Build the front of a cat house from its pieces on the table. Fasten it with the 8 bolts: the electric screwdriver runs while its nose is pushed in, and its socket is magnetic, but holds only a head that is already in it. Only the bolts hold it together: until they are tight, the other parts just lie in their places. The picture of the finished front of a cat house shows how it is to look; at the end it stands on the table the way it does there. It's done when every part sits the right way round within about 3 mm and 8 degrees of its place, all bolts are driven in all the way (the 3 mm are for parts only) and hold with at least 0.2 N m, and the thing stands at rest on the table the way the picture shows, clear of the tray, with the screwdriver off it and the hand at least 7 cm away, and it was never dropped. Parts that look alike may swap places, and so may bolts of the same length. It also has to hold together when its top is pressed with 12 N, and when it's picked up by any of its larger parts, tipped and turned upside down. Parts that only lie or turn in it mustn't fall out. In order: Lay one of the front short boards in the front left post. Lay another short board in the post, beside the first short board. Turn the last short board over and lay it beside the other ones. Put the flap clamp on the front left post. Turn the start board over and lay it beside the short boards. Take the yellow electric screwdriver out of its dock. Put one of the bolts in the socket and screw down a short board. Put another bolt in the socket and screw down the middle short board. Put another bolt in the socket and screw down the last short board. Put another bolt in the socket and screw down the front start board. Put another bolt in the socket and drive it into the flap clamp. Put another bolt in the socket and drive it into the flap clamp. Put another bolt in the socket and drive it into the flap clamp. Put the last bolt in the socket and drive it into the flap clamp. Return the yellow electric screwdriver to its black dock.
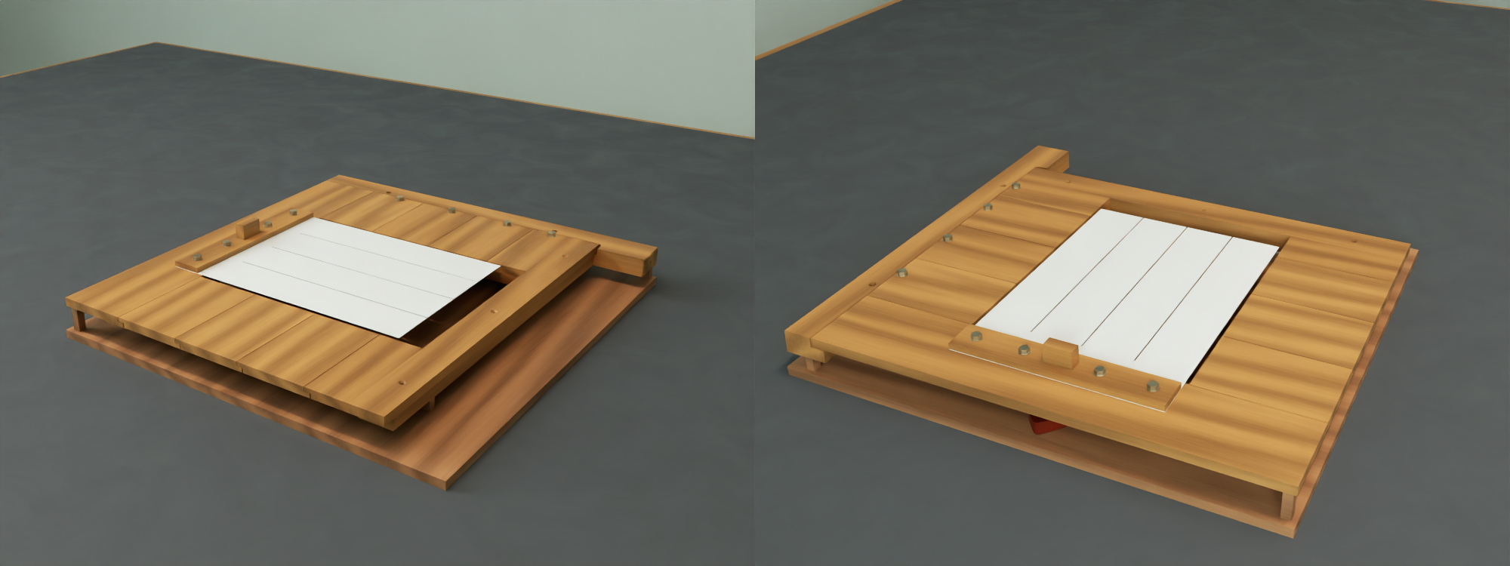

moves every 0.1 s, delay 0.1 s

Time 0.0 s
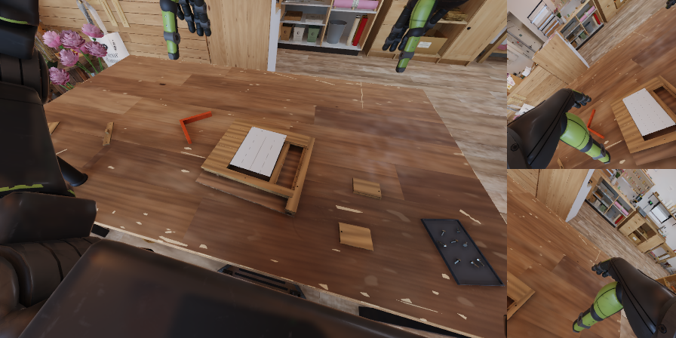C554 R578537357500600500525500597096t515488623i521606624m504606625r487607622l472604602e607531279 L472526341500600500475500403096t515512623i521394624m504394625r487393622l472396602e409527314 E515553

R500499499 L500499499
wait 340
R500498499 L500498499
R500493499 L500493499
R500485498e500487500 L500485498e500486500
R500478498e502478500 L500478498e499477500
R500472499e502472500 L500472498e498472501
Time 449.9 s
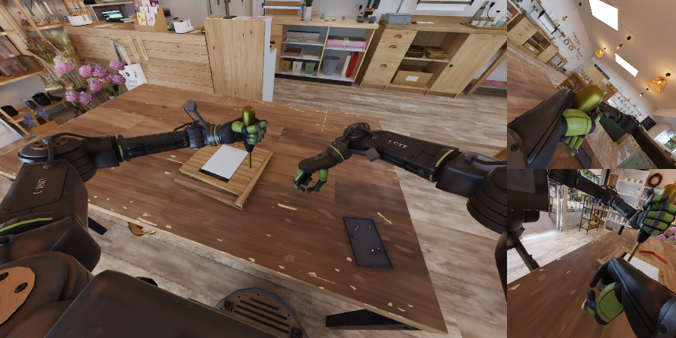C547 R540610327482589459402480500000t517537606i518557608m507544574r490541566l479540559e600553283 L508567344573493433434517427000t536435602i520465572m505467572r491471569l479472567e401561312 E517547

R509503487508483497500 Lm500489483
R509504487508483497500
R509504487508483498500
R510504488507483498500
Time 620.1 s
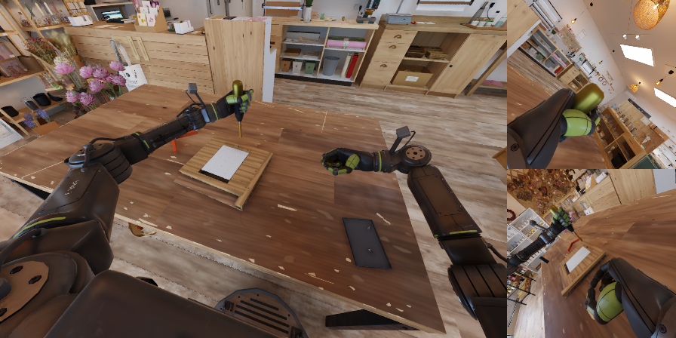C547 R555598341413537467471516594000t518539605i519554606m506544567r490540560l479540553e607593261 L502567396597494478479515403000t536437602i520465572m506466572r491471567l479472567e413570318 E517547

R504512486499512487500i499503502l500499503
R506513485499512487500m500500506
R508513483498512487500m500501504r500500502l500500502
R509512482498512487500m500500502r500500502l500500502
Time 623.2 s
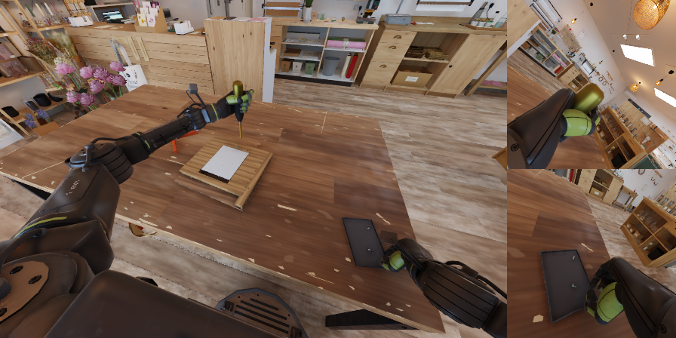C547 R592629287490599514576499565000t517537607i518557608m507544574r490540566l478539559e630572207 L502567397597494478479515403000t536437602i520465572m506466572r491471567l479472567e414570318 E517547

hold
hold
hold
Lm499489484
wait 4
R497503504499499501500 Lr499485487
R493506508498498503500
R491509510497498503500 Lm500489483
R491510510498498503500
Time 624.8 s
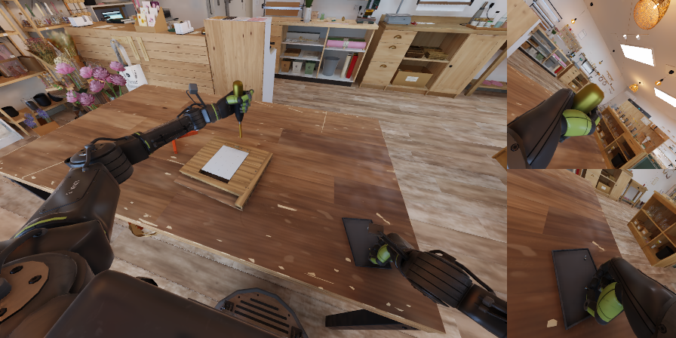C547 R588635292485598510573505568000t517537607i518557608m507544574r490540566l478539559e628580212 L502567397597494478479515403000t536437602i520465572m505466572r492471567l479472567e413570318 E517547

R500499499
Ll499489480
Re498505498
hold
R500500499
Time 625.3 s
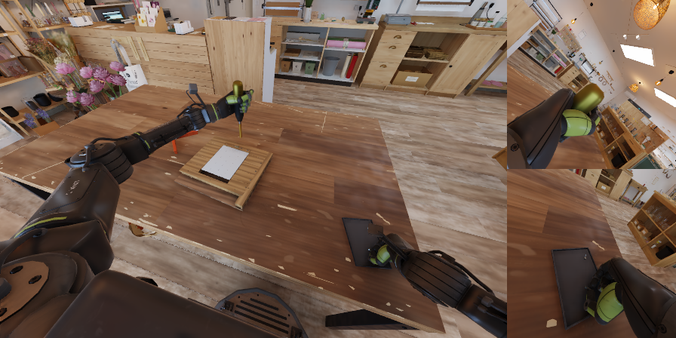C547 R588635292485598509574505568000t517537607i518557608m507544574r490540566l478539559e628580212 L502567397597494478479515403000t536437602i520465572m506466572r491471567l479472567e413570318 E517547

R500501499
Lm500489484
R499501499
hold
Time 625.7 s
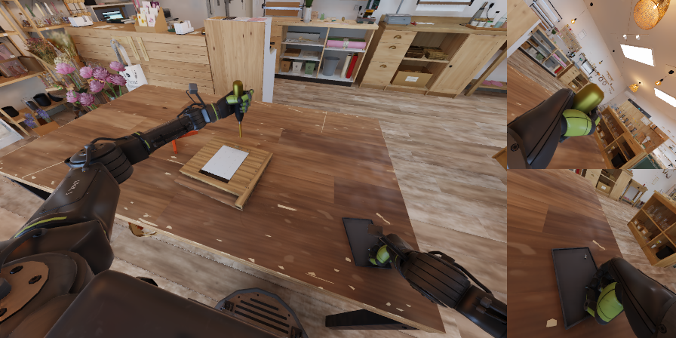C547 R588635292485598509573505568000t517537607i518557608m507544574r490540566l478539559e628581211 L502567397597494478479515403000t536437602i520465572m506466572r491471567l479472567e413570318 E517547

R500501499
hold
Rt500504500i500495501
hold
Rt500504500 Lm499489483r498485487
Rt500504500i500498500
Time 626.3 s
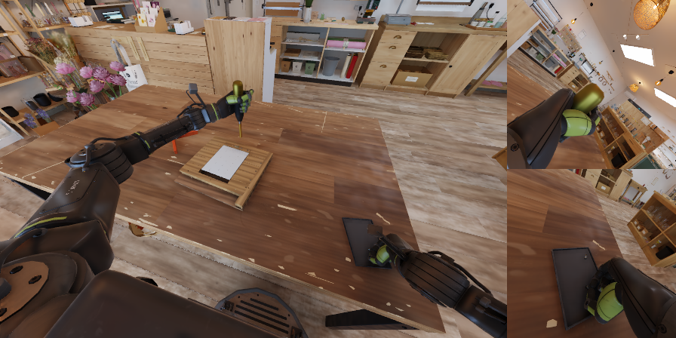C547 R589635292485598510574505568000t517539607i519553608m507544574r490540566l478539559e628581211 L502567397597494478479515403000t536437602i520465572m506466572r491471567l479472567e414570318 E517547

Rt500501498i500498498r500501500
Rt501503497i501496497m500500497r500500498l501501498
Ri501495497r500500497
Rm500500497r500500497l501501497
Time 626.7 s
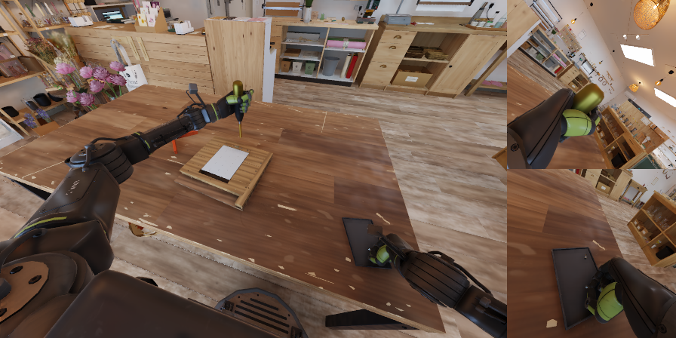C547 R589636292485598510574505568000t518540606i519553607m507544573r490540565l479539559e628581211 L502567397597494478479515403000t536437602i520465572m505466572r491471567l479472567e414570319 E517547

Rt500504498m500500497r500500497
Rm500500497r500500497l500500498e492517493 Lm500489484
Rm500500497r500500497l500500498
R500500498m500500497r500500497l500500498 Ll500489480
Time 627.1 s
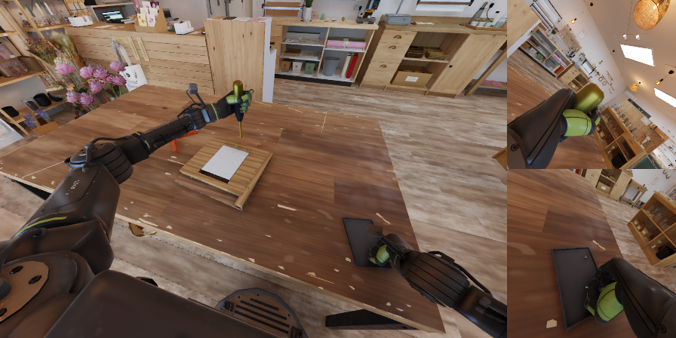C547 R588635292485598510573505568000t518539606i519552607m507544569r490540562l479540555e627583210 L502567397597494478479515403000t536437602i520465572m505466572r491471567l479472567e414570318 E517547

Rm500500497r500501497l500501498
Rm500500497l500501498
Rm500500497r500501498l500501498
Rm500501498r500501498 Lm501489483
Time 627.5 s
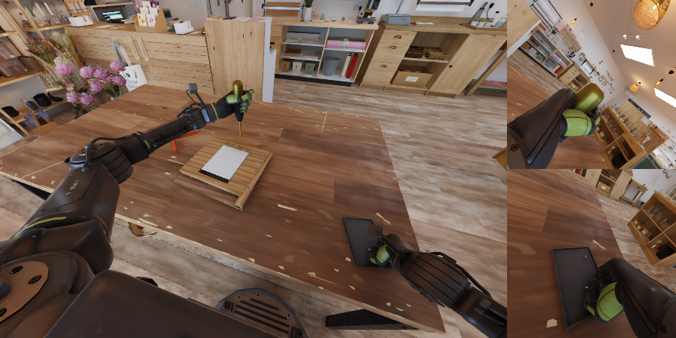C547 R589635292485598509573505568000t518540606i519552607m507544565r490541558l479541553e626585209 L502567397597494478479515403000t536437602i520465572m505466572r491471567l479472567e414570319 E517547

Rm500501498l500501499
Rr499501499 L501497497
Rr499502499 L503494492500501501500
L505490485500504501500
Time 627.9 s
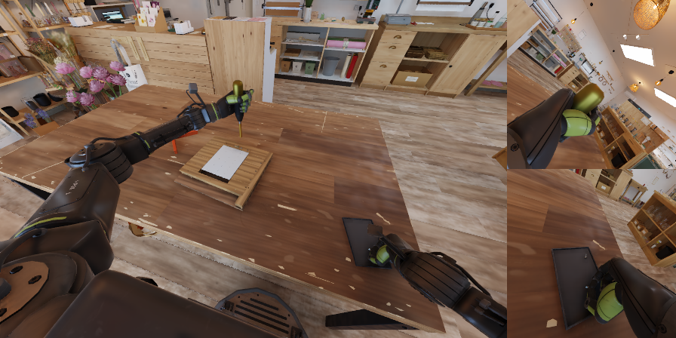C547 R589635292485598509574505568000t518540606i519552607m507545563r490542556l478542551e626585209 L502567397597494478479515403000t536437602i520465572m506466572r491471567l479472567e413570318 E517547

L509484474500507501500
L514480465501510501500
L516477458501511501500m500489484l499489480
L517476456500512501500
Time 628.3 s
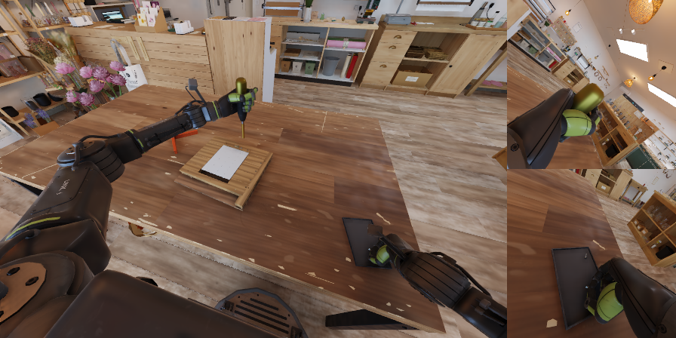C547 R589635292485598509574505568000t518540606i519552607m507545563r490543556l478542551e626585209 L506561387595494469470515406000t536437602i520465572m506466572r491471567l479472567e410567317 E517547

L517475456500512501500
L517476456501513501500e495483500
L518476455501513501500e497478501
L518476454500513501500e498478501
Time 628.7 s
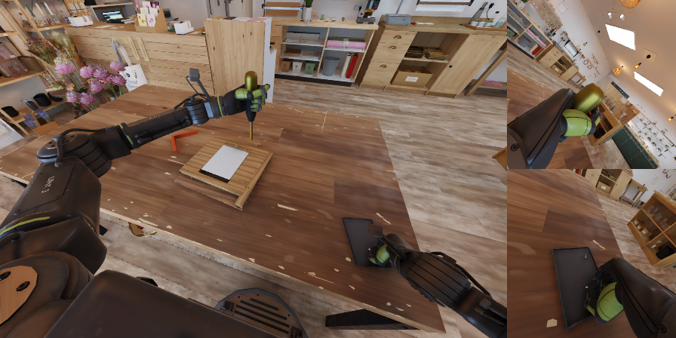C547 R589635292485598509574505568000t518540606i519552607m507545563r490543556l478542551e626585210 L513551367588494453454515412000t536437602i520465572m506466572r491471567l479472567e406561316 E517547

Re499498500 L517475456500512500500e500477501
L516478457500512501500e502478502
L516475457501512501500e505475503
Re500502500 L517478456501512501500m499489484e507477504
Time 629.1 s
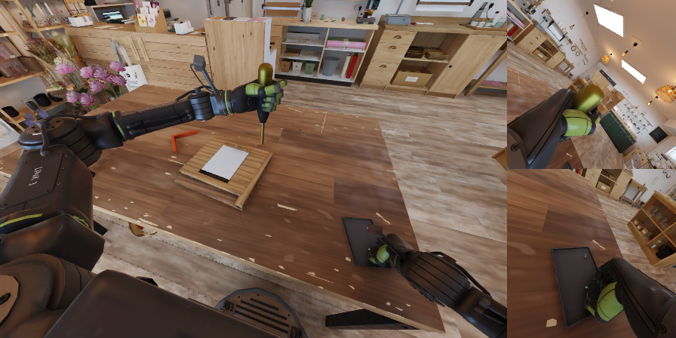C547 R589636292485598509573505568000t518540606i519552607m507545563r490543556l478542551e626585210 L520543348578493438439514422000t536437602i520465572m506466572r491471567l479472567e406553317 E517547

L518476455501512500500e509476504
L518477455501512501500e512475504
L517473455501513500500e514474504
L517478456500512501500e516478504
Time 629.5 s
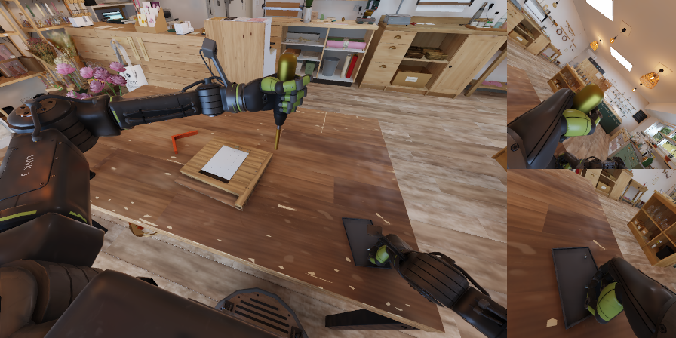C547 R589636292485598509573505568000t518540606i519552607m507545563r490543556l478542551e626585210 L527533329566494425426514434000t536437602i520465572m505466572r491471567l479472567e409543318 E517547

L516478459501511501500e516476504
L514480465501510500500e516479504
L510485474501507500500m500489483
L505492484500504501500
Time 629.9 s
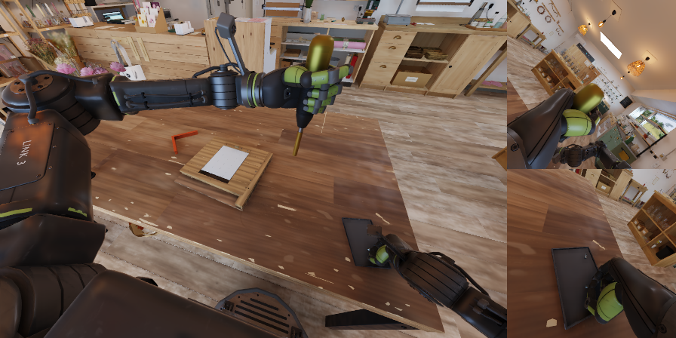C547 R588636292485598510573505568000t518540606i519552607m507545563r490543556l478542551e625585210 L534524311552494415416514447000t536437602i520465572m505466572r491471567l479472567e416534320 E517547

L501495493
L500498498501500500500
hold
hold
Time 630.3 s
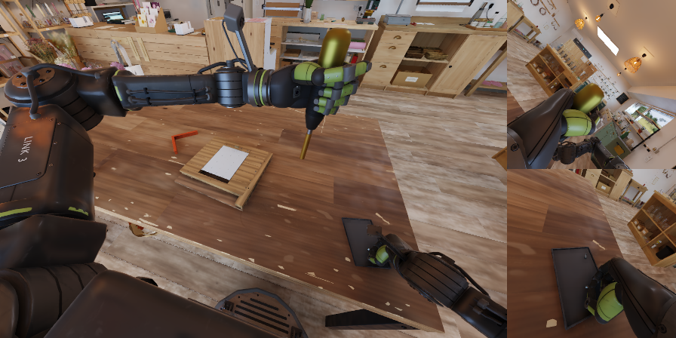C547 R588636292485598510573505568000t518540606i519552607m507545563r490543556l478542551e626585210 L536522307549494413414513450000t536437602i520465572m505466572r491471567l479472567e418533321 E517547

L499498499501500500500m501489484l500489480
R499498499
R499492499
R499486500
R500489500
